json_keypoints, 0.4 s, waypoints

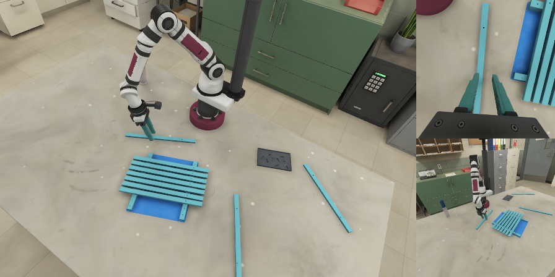R 269 -113 40, -14 24 -96, 87 50 0, 30. Camera 809 436 902, -59 -30 -75, -54 84 9
{"arm": {"points": [285.1, -141.4, 155.7, 246.9, -125.3, 40.3, 290.6, -100.2, 40.4]}}

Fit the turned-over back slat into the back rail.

{"arm": {"points": [223.5, -67.1, 161.3, 191.5, -61.2, 43.1, 235.2, -36.1, 43.3]}}
